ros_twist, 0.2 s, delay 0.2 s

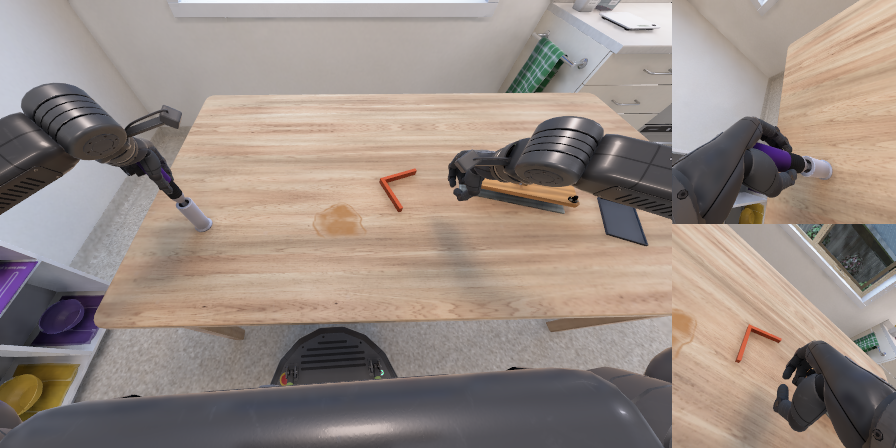R 433 -298 163, 0 0 -100, 100 0 0, 1, tips 17 35 106, 18 59 107, 6 43 74, -10 40 66, -21 39 60. L 480 356 179, -7 2 -100, -88 -48 5, 23, tips 15 -26 124, 23 -64 125, 7 -65 125, -10 -43 56, -22 -42 51. Base. Head -3 53. Camera 105 -4 562, 54 -4 -84, -6 -100 1

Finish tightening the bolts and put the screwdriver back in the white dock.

right_twist: {linear: {x: 0.000, y: 0.000, z: 0.000}, angular: {x: 0.00, y: 0.00, z: 0.00}}
right_gripper: {position: 0.001}
right_thumb: {thumb_x: 0.000, thumb_y: 0.000, thumb_z: 0.000}
right_index: {index_x: 0.000, index_y: 0.000, index_z: 0.000}
right_middle: {middle_x: 0.000, middle_y: 0.000, middle_z: 0.000}
right_ring: {ring_x: 0.000, ring_y: 0.000, ring_z: 0.000}
right_little: {little_x: 0.000, little_y: 0.000, little_z: 0.000}
left_twist: {linear: {x: -0.002, y: 0.002, z: -0.020}, angular: {x: 0.00, y: 0.00, z: 0.00}}
left_gripper: {position: 0.007}
left_thumb: {thumb_x: 0.000, thumb_y: 0.000, thumb_z: 0.000}
left_index: {index_x: 0.000, index_y: 0.000, index_z: 0.000}
left_middle: {middle_x: 0.000, middle_y: 0.000, middle_z: 0.000}
left_ring: {ring_x: 0.000, ring_y: 0.000, ring_z: 0.000}
left_little: {little_x: 0.000, little_y: 0.000, little_z: 0.000}
cmd_vel: {linear: {x: 0.000, y: 0.000}, angular: {z: 0.00}}
head: {pan: 0.00, tilt: 0.00}
